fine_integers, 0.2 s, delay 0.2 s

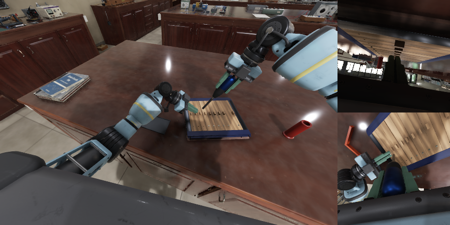R 624 -131 228, -4 35 -93, -17 -92 -34, 35. L 621 -44 67, 8 -81 -57, 100 9 0, 2. Base. Head 12 50. Camera 199 15 522, 63 13 -76, 20 -98 0
62405,-13082,22826,-27731,2265,923,3479,62099,-4361,6703,15547,17072,-8095,191,0,0,0,2018,8659

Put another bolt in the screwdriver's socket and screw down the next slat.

63493,-12576,21732,-27070,2257,1021,2486,62076,-4332,6725,15544,17063,-8102,334,-2,6,-2,2013,8656
